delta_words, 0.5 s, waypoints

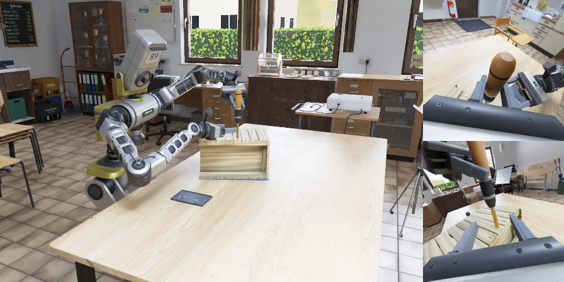R 71 408 1534, 77 11 63, 63 0 -77, 70. L 118 316 1561, 20 51 -83, -97 0 -24, 30. Base. Camera 662, 0 29 96, 100 0 0

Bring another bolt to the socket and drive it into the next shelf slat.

R right 1 tipaway 0 L down 7 tipaway 1 close 29 B500500500
